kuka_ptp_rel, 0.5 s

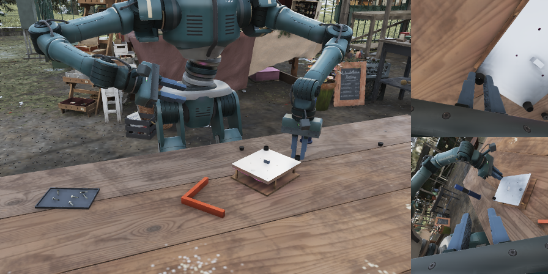R joints 52 75 -66 107 -30 57 -45, 395 -193 285, 0 94 -34, 71 -24 -66, 29. L joints 75 33 -102 87 -102 70 13, 479 156 78, 1 0 -100, -70 -71 0, 16. Torso joints 451. Base. Camera 1267 -440 557, -86 31 -41, 34 94 0

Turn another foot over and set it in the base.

L: PTP_REL {A1 -0.80, A2 -0.78, A3 -0.20, A4 -1.39, A5 -0.02, A6 -0.37, A7 -0.47}
L: GRIP(9.2)
